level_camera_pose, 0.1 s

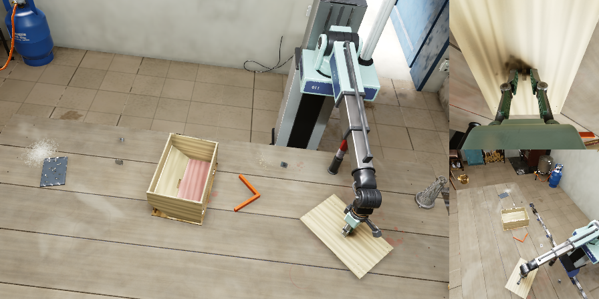R 591 1308 747, 1 100 -1, -79 0 -62, 25. Base. Camera 1339, 6 75 65, 100 -8 0
R648827437501600499421500438025 B500500500

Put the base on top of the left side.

R648828437
